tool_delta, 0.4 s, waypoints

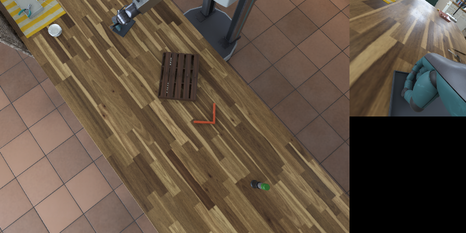R -420 1438 928, -9 98 -16, -54 9 83, 0, tips 18 42 102, 20 53 101, 7 33 75, -8 30 68, -17 31 60. Base. Camera 1434, -2 98 21, 100 2 0

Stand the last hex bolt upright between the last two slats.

R502500491500500500500t501502500i500499500m500500500r500500498l501500500
